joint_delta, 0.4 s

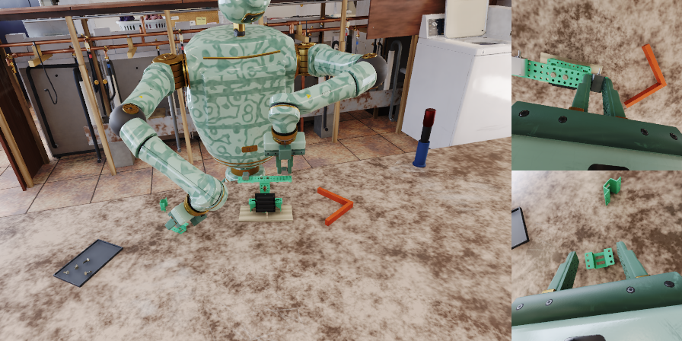R joints 92 26 -114 76 -132 133 141, 440 -269 804, -54 -46 -70, -65 76 0, 60. L joints 104 19 -101 99 139 -104 96, 420 57 909, -25 7 -97, 24 97 1, 19. Torso joints 268. Base. Camera 1249 -181 1392, -86 16 -49, 21 98 -5

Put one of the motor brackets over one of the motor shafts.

R506504500508500504502500 L484496507490496495498496 T497 B500500500
